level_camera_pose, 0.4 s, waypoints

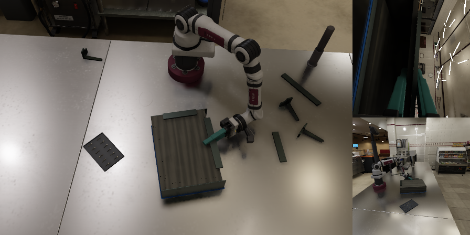R 110 1032 545, -83 1 -56, -1 -100 0, 15. Camera 1108, 0 84 54, 100 0 0
R527758386417501444499400500015

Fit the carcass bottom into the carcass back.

R527753387417499445501400500000
